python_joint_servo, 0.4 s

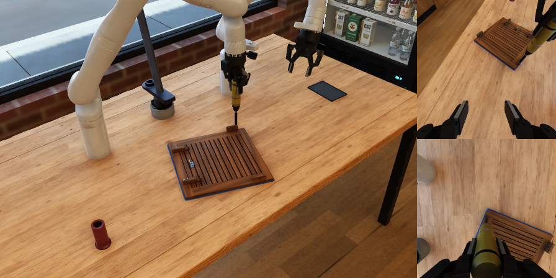R joints 56 35 -10 77 6 68 -157, 308 143 969, 1 2 -100, 100 0 1, 33. L joints -85 34 -74 113 2 54 85, 400 381 990, 18 -49 -86, -94 -33 0, 60. Camera 1337 -752 1770, -64 47 -61, 62 79 -4
right.servo_j([0.985, 0.609, -0.175, 1.344, 0.108, 1.182, -2.743])
right.gripper.move(0.033)
left.servo_j([-1.492, 0.592, -1.287, 1.973, 0.028, 0.936, 1.487])
left.gripper.move(0.060)

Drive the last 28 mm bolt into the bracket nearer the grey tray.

right.servo_j([0.985, 0.611, -0.174, 1.357, 0.109, 1.164, -2.744])
right.gripper.move(0.023)
